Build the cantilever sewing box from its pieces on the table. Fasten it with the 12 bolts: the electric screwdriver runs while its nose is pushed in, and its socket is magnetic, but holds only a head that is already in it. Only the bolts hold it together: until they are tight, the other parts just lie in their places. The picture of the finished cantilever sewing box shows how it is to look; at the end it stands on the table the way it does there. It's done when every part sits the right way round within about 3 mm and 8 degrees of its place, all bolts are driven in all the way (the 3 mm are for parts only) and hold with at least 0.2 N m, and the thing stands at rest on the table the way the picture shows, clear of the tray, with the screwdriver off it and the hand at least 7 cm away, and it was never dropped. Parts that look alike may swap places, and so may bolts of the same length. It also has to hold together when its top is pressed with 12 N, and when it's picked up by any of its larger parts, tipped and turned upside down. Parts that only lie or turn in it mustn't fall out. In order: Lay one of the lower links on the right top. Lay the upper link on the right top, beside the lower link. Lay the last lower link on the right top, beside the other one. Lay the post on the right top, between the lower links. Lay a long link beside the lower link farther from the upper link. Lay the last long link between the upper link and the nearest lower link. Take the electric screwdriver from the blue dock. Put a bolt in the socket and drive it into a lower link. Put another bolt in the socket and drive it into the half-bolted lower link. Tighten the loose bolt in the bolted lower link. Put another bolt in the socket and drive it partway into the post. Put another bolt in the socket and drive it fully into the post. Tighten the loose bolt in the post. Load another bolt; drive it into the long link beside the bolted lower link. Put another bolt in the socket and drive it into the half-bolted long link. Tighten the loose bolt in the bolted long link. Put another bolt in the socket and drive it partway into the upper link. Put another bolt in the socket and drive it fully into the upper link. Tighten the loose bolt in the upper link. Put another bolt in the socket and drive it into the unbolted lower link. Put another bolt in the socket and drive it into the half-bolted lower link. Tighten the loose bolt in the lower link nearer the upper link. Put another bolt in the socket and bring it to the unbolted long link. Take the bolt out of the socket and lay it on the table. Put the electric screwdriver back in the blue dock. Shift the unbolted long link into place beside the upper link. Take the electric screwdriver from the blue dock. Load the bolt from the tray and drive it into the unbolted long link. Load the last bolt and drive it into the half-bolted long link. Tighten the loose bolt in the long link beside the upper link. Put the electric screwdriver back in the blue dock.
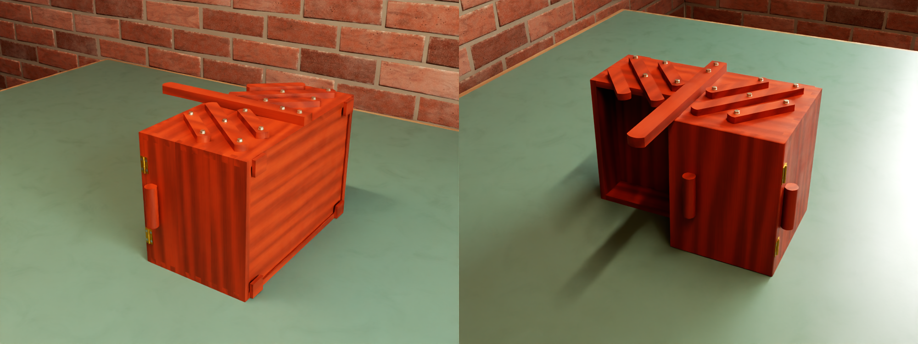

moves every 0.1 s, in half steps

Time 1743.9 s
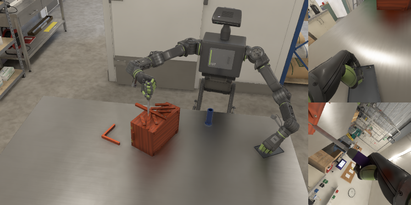C537 R492730577490510401599509491000t535563603i520537569m506536568r491532564l479538554e504740690 L662828579481596523578500562000t518464606i518442608m506457574r490460566l479461559e704785655

hold
hold
hold
Ri501507488m499508491l500500501
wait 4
Rm500508490
hold
hold
Rm501508490
hold
hold
Rl500500499
hold
hold
Ri501508489
hold
hold
hold
Rm500508491
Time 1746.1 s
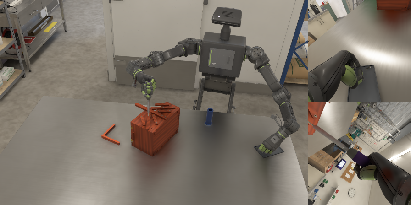C537 R492730577490510401599509491000t535563603i520537569m506536568r491532564l478537554e504740690 L662828579481596523578500562000t518464606i518442608m506457574r490460566l479461559e704785655

hold
Rl500500501
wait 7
Rl500501499
hold
hold
hold
Rl500499500 L500498503
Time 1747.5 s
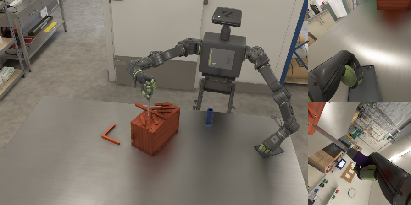C537 R492730577490510401599509491000t535563603i520537569m506536568r491532564l478538554e504740690 L662828579481596523578500562000t518464606i518442608m506457574r490460566l479461559e704785655

L498500507496500501500
Rl501499500 L495504512491498502500
L493506516488496502500
L489508522485496504500
L488510526483496504500
